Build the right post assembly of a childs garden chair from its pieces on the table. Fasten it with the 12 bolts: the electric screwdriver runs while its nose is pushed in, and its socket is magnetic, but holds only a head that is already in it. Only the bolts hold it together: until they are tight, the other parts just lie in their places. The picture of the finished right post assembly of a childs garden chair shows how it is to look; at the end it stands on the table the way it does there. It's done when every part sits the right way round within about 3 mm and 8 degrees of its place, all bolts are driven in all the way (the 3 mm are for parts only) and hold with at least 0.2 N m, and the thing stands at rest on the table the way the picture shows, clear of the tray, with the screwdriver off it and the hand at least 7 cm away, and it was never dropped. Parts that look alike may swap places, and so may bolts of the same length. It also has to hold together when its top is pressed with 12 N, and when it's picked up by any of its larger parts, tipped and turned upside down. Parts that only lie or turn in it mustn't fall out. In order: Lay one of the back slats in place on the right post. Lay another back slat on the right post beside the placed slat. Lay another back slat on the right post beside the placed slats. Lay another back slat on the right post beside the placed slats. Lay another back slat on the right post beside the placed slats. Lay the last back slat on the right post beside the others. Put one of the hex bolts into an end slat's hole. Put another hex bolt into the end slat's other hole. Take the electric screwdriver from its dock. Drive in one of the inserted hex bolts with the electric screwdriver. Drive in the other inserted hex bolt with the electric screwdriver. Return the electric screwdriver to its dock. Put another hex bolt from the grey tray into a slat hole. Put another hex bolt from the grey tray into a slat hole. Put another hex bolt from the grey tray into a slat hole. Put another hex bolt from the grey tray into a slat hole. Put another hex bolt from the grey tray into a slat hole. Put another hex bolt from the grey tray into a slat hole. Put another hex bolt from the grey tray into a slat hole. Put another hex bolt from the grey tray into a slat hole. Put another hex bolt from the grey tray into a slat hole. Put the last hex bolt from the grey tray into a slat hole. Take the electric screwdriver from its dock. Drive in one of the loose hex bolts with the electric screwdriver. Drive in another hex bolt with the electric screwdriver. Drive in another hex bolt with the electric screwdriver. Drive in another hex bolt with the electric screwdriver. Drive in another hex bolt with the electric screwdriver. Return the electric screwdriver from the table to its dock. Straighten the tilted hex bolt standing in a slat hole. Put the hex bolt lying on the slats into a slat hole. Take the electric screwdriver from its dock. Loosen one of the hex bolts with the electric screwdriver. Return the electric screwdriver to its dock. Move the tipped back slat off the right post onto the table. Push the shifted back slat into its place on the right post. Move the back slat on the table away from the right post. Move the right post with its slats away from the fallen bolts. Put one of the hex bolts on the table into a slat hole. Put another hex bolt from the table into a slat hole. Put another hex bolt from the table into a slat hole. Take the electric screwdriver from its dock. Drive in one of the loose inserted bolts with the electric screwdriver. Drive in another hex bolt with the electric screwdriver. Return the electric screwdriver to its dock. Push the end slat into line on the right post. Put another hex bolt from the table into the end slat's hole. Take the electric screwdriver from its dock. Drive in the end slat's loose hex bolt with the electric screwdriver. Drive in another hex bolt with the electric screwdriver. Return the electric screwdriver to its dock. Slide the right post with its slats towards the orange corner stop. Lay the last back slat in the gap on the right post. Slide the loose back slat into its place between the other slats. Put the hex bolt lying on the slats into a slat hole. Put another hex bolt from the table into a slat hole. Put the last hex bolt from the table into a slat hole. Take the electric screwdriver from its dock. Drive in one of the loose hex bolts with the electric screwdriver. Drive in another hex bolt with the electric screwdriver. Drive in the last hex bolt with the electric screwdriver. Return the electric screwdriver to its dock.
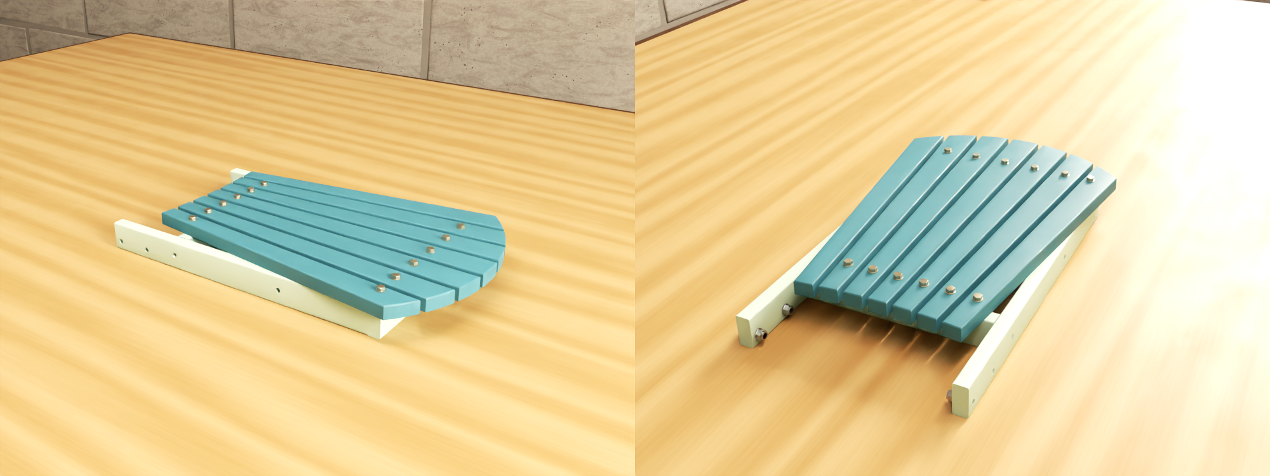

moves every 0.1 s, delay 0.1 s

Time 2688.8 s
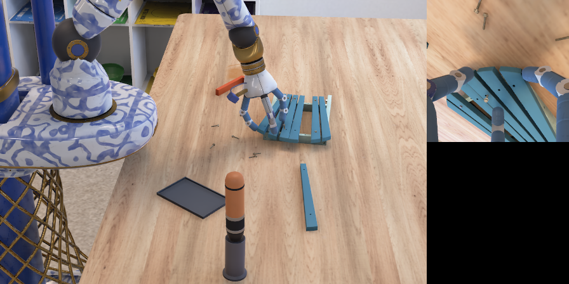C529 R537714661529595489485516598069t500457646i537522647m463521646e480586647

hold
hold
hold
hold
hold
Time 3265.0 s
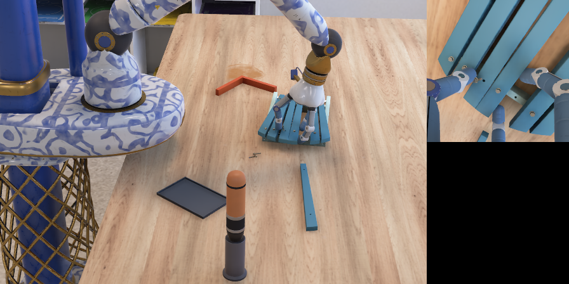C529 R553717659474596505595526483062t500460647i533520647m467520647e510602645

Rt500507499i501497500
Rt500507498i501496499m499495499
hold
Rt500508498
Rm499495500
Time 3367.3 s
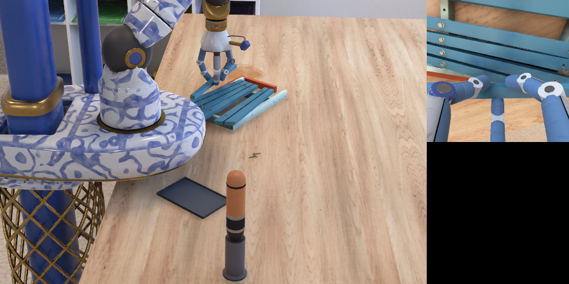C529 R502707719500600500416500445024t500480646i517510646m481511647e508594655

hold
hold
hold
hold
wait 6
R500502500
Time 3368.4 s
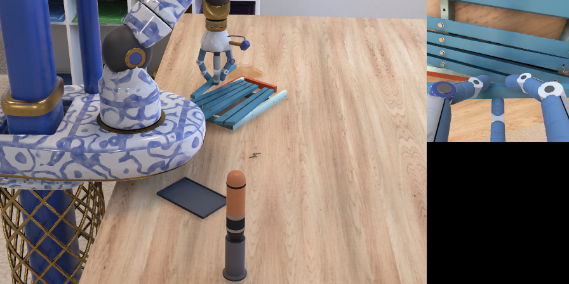C529 R502707719500600500416500445024t500480646i517510646m481511646e508594655

R500508500
R500511499
R500509499
R500506499
hold
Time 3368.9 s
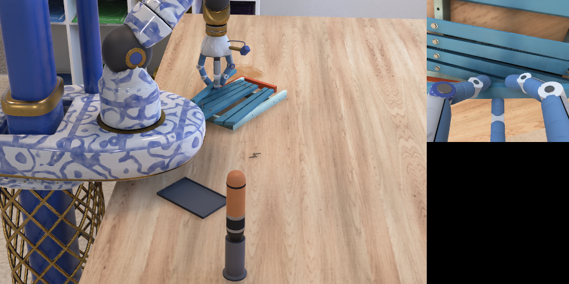C529 R502711719500600500416500445024t500480646i517510646m481511646e508595657

hold
hold
Rm506497498
hold
hold
hold
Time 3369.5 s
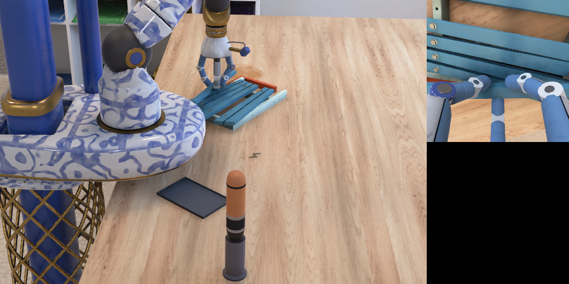C529 R502711719500600500416500445025t500480646i517510646m481511646e509596657

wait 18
Rm506496497
hold
hold
hold
hold
hold
hold
hold
Ri497501499
hold
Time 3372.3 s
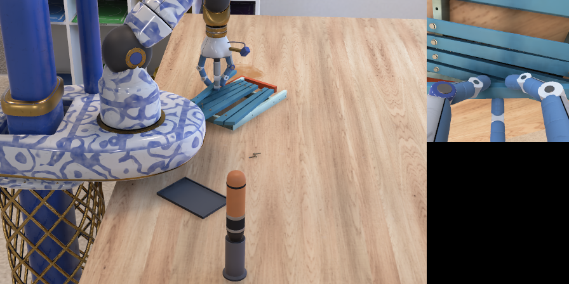C529 R502711719500600500416500445024t500480646i517510646m481511646e509596657

hold
hold
Rm506497498
hold
hold
hold
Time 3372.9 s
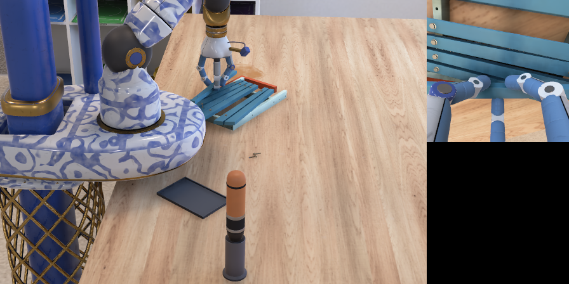C529 R502711719500600500416500445024t500480646i517509645m481511647e509596657

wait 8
Ri498502500
hold
hold
hold
Ri498501499
hold
hold
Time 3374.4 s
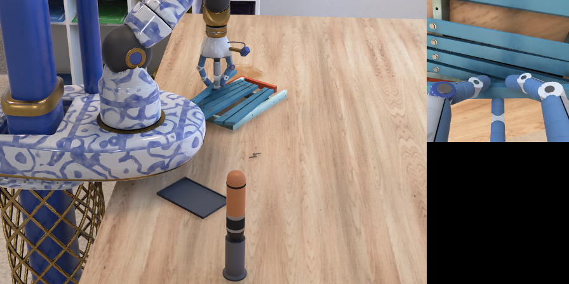C529 R502711719500600500416500445025t500480646i517510646m481511647e509596657

hold
Ri498501500
hold
hold
hold
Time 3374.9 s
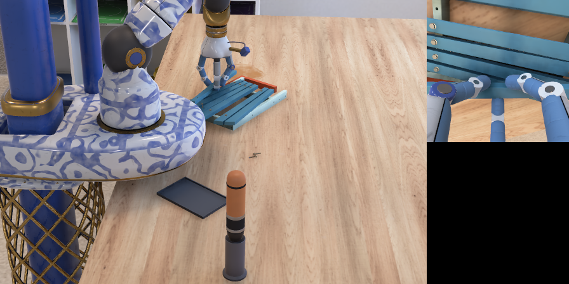C529 R502711719500600500416500445025t500480646i517510646m481511647e509596657

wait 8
R500501500
R500503500
R500504500
R500504499
R500503499
R500503500
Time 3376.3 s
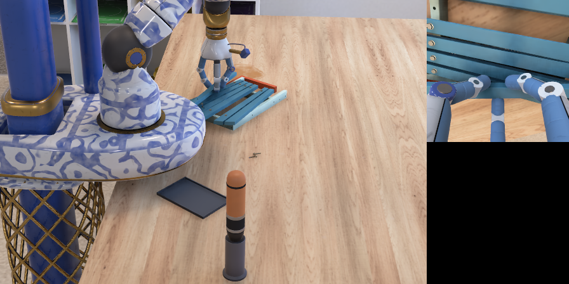C529 R502713719500600500416500445025t500480646i517510646m481511647e509597658

R500503501
R501503500
R501503499
R500502499
R499501500
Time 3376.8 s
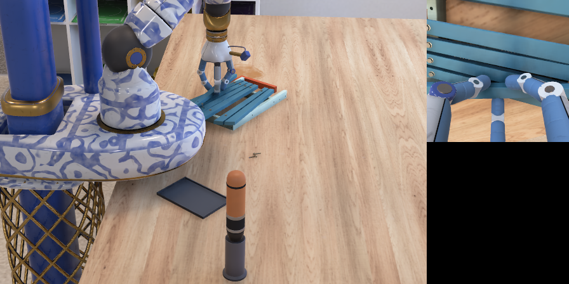C529 R502714719500600500416500445025t500480646i517510646m481511647e509597659

R500501500
R500501500
R500500500
hold
hold
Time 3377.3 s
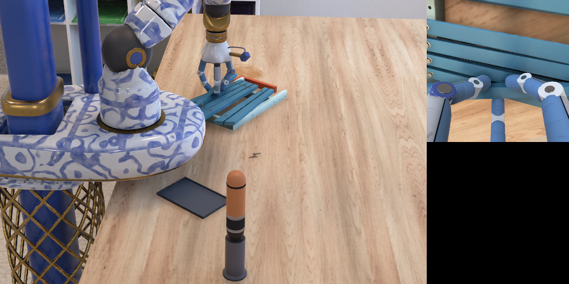C529 R502715719500600500416500445025t500481646i517510646m481511646e509598659

hold
hold
hold
hold
hold
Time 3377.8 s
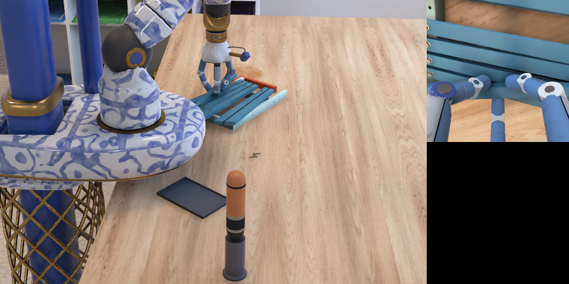C529 R502715719500600500416500445025t500481646i517510646m481511647e509598659

hold
hold
hold
hold
hold
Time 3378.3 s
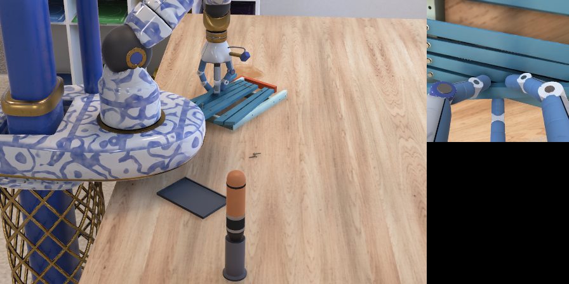C529 R502715719500600500416500445025t500481646i517510646m481511647e509598659

Ri497501499
hold
hold
hold
hold
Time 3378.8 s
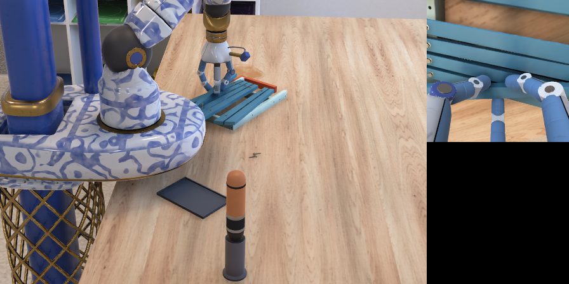C529 R502715719500600500416500445024t500481646i517510646m481511647e509598659

hold
hold
Rm506496497
hold
hold
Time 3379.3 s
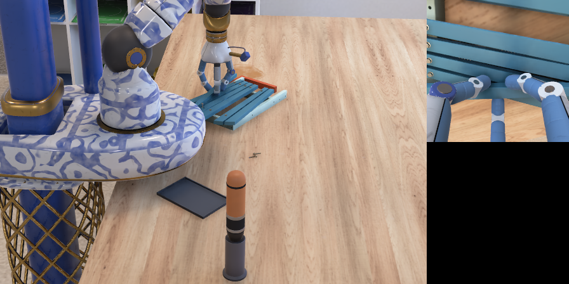C529 R502715719500600500416500445024t500481646i517510646m481511646e509598659

hold
hold
hold
hold
hold
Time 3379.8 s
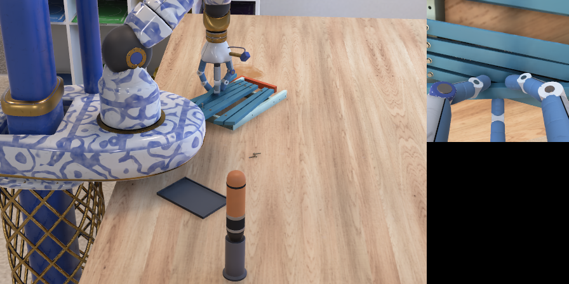C529 R502715719500600500416500445024t500481646i517510646m481511646e509598659

hold
hold
hold
hold
hold
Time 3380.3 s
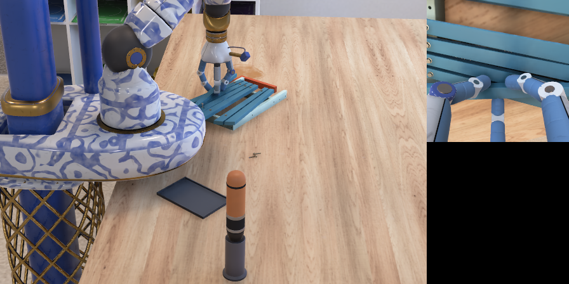C529 R502715719500600500416500445024t500481646i517510646m481511646e509598659

hold
hold
hold
hold
hold
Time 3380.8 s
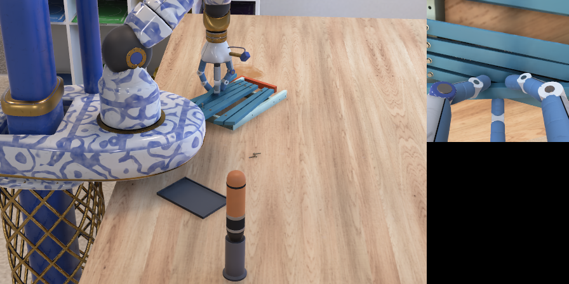C529 R502715719500600500416500445024t500481646i517510646m481511646e509598659

hold
hold
hold
hold
hold
hold
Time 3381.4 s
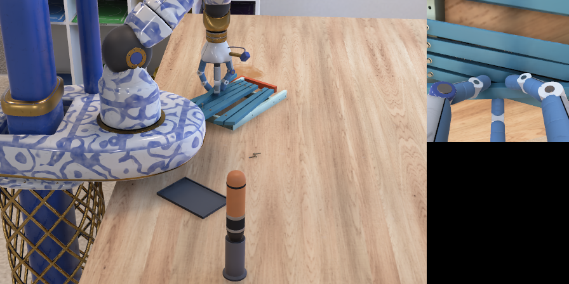C529 R502715719500600500416500445024t500481646i517510646m481511646e509598659

hold
hold
hold
hold
R500499499
R499499498
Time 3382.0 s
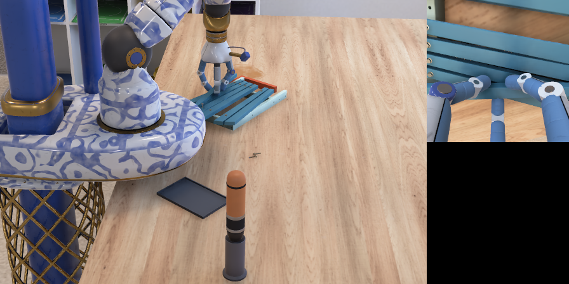C529 R502715719500600500416500445024t500481646i517510646m481511646e509598659

R498499497
R498499495
R498500494
R497500494
R497499495
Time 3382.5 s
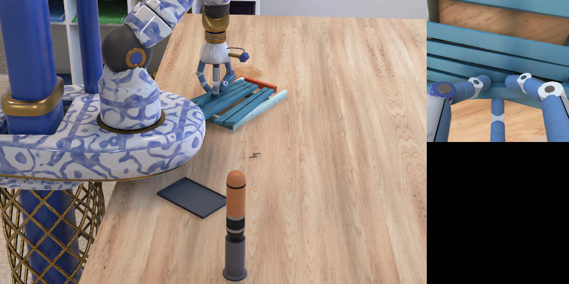C529 R501715716500600500416500446024t500481646i517510646m481511646e509596658

R497499495
R497500494
R497500494
R497499495
R497499495
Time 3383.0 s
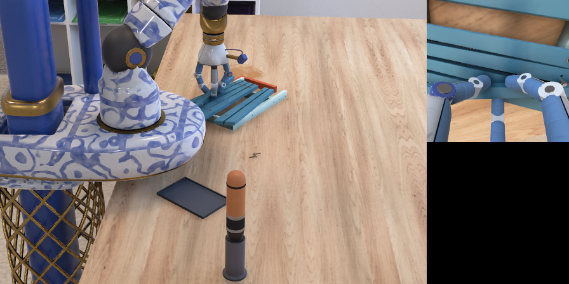C529 R500715713500600500416500445024t500481646i517510646m481511646e508594656

R497500495
R497500495
R497500495
R497499494
R497499495
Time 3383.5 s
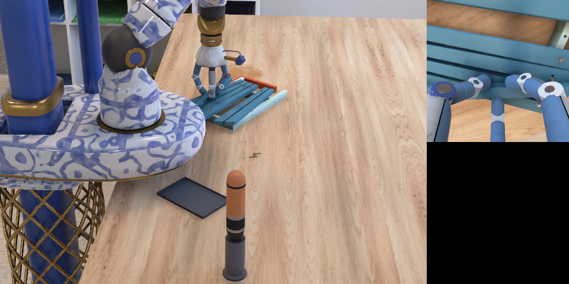C529 R498715711500600500416500445024t500481646i517510646m481511646e507593655

R497500496
R498500496
R498499496
R498499496
R498500496
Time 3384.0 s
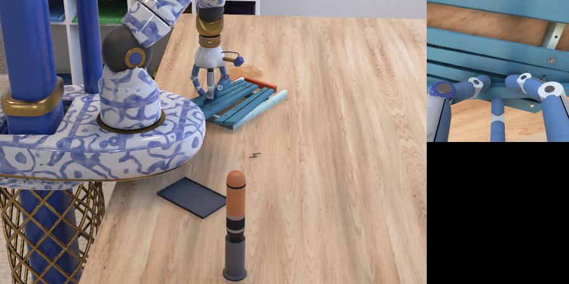C529 R497714708500600500416500445024t500481646i517510646m481511646e507592654

R498500495
R497500495
R497500496
R498499497
hold
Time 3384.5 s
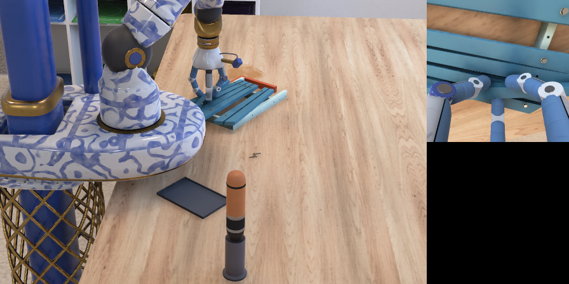C529 R496715706500600500416500445024t500481646i517510646m481511646e506591654

hold
R500500500
hold
hold
hold
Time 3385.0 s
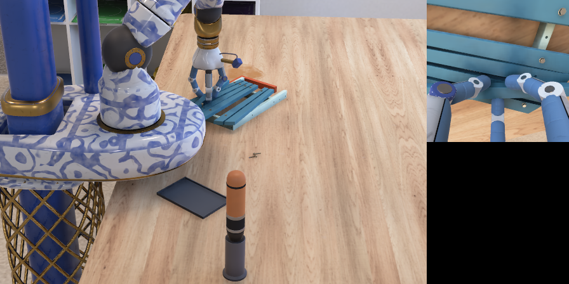C529 R496715706500600500416500445024t500481646i517510646m481511646e506591653

hold
hold
hold
hold
hold
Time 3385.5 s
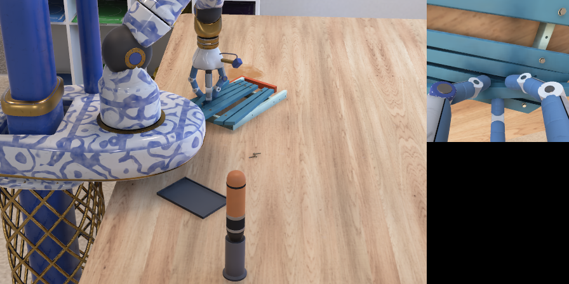C529 R496715706500600500416500445024t500481646i517510646m481511646e506591653

Rm506497498
hold
hold
hold
hold
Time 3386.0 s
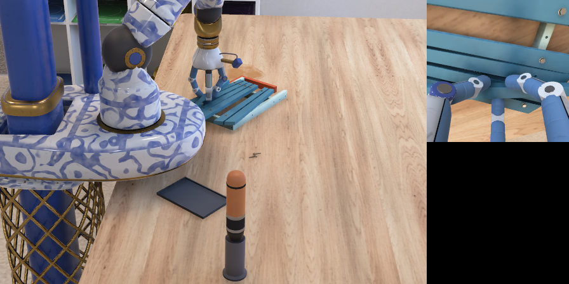C529 R496715706500600500416500445024t500481646i517510646m481511647e506591653

hold
hold
hold
hold
hold
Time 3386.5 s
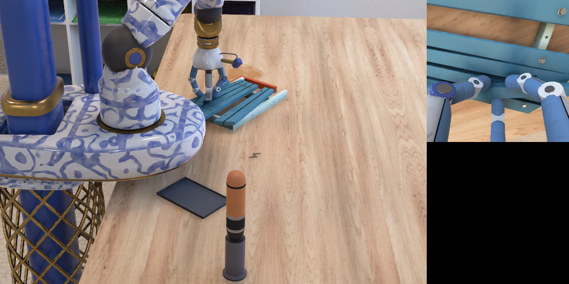C529 R496715706500600500416500445024t500481646i517510646m481511647e506591653

hold
hold
Rm506496497
hold
hold
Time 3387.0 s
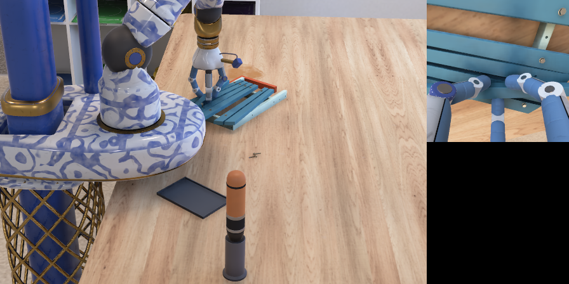C529 R496715706500600500416500445024t500481646i517510646m481511646e506591653

hold
hold
hold
hold
hold
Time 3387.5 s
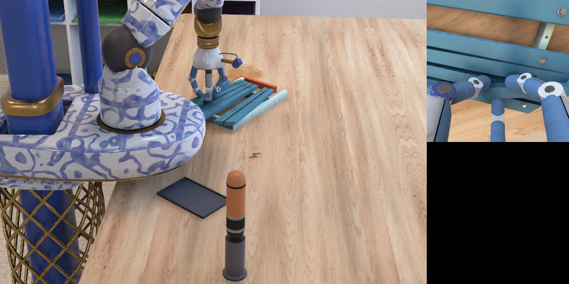C529 R496715706500600500416500445024t500481646i517510646m481511646e506591653

hold
hold
hold
hold
hold
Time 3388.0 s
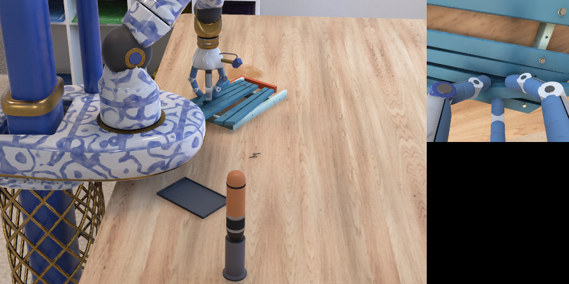C529 R496715706500600500416500445024t500481646i517510646m481511646e506591653

hold
hold
hold
hold
hold
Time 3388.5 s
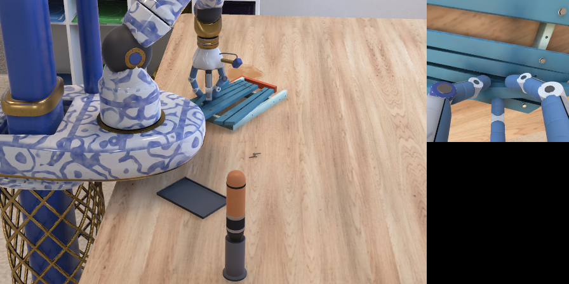C529 R496715706500600500416500445024t500481646i517510646m481511646e506591653

hold
hold
hold
hold
hold
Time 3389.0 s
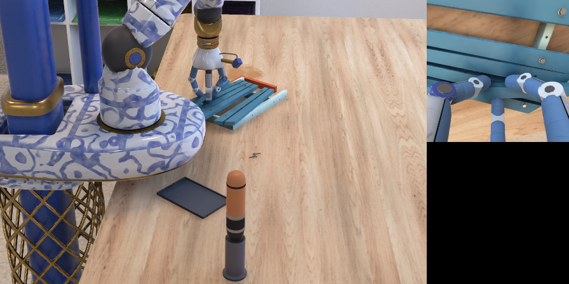C529 R496715706500600500416500445024t500481646i517510646m481511646e506591653

Ri498501500m504498499
Rt500501500i499500500m501499500
Rt500499500i501500500m499500500
Rt500498500i501501500m499500500
Rt500497500i502502500m499501499
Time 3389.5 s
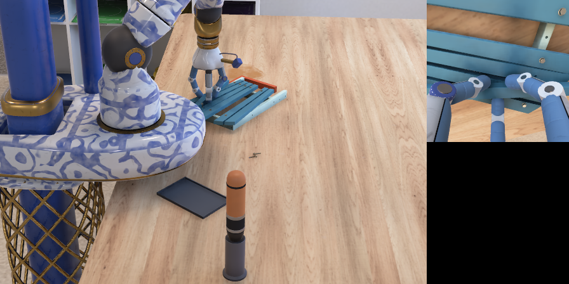C529 R496715706500600500416500445027t500480646i518510646m480511647e506591653

Rt500497500i502502500m498501499
hold
Ri501501500m499500500
Rt500498500i502501500m499500500
Rt500498500m500501500
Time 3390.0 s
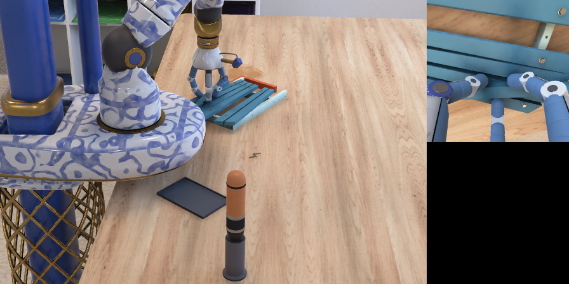C529 R496715706500600500416500445032t500477646i520511646m478512646e506591653

Rt500497500i503502500m499501500
R500497500
R500494500t500497500i503502500m498501500
R500490500
R500487500t500497500i503502500m497502500
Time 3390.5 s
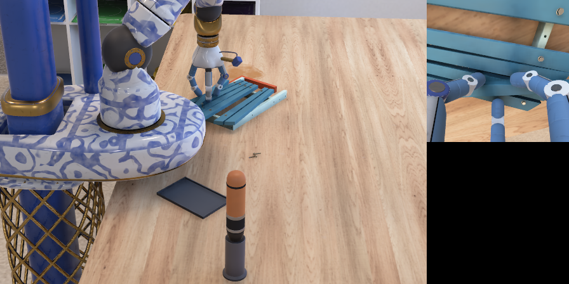C529 R496712706500600500416500445039t500472646i524514646m476514646e505589652

R500484500
R500485500
R500490500
hold
hold
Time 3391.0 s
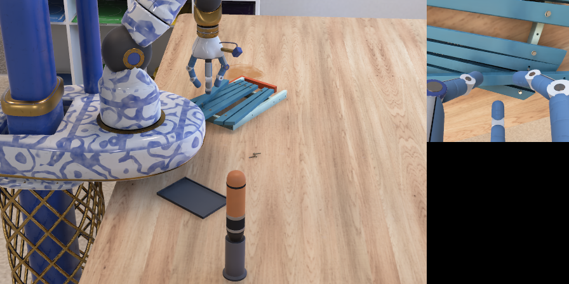C529 R496707706500600500416500446044t500470646i526515646m474515646e504587649

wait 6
R500499500t500497500i502501500m498501500
R500492500t500492500i507504500m493504500
R499482500t500498500i502501500m498501500
R499476505500501500500t500495500i505503500m495503500
R499474511500503500500t500498500i502501500m498501500
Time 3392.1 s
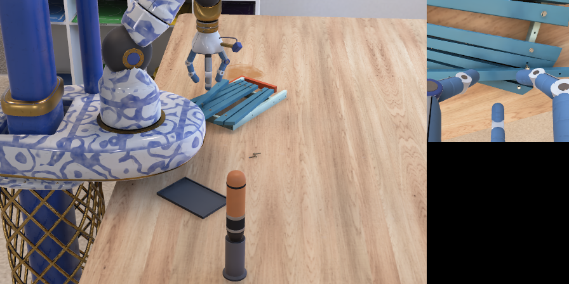C529 R496702706500600500416500446053t500465646i530517646m470517646e503585647

R499482512500514500500t500492500i507504500m493504500
R499492507500527500500t500498500i502501500m498501500
R500498504500535500500t500494500i505503500m494503500
R500499504500537500500t500491500i508505500m491505500
R500499504499537500500t500485500i513508500m487508500
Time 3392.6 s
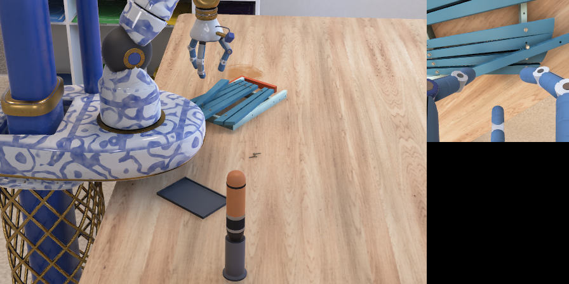C529 R495696711501600500402501483067t500458647i536521646m464521646e498581648

R500499504499537500500t500483500i515509500m485509500
R500499504500537500500t500482500i516509500m484509500
R500500504500536500500t500485500i516509500m484509500
R500500504500536500500t500484500i516509500m484509500
R499499504500537500500t500484500i514508500m486508500
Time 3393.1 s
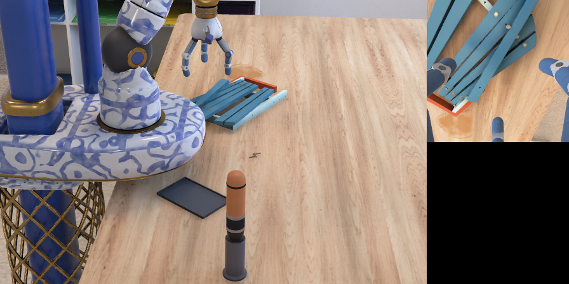C529 R495696713500600499412501547120t500432647i559534647m441534647e492579652

R499499504500537500500t500490500i510505500
R500500504500537500500t500495500
R500500504500537500500t500498500
R500500504500537500500
R500499504500536500500
